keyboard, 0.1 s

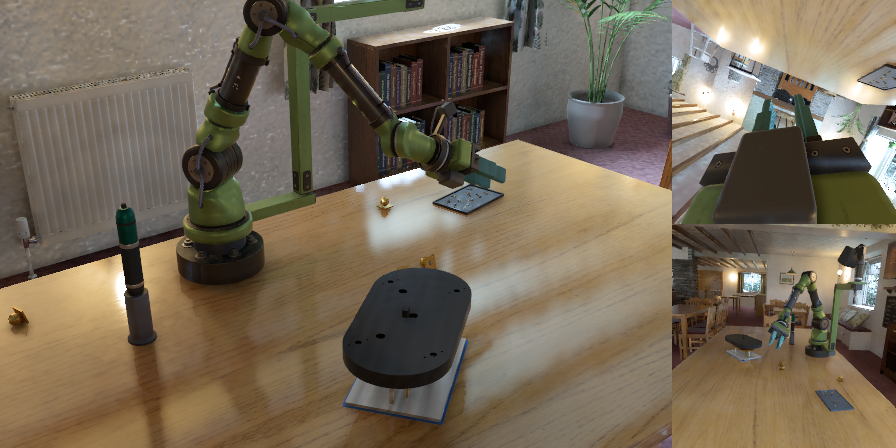R 282 544 1389, 82 46 33, -55 51 66, 30. Camera 718, -1 42 91, 100 2 0

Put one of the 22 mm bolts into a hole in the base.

> d3 f7 w22 i2 q1 j2
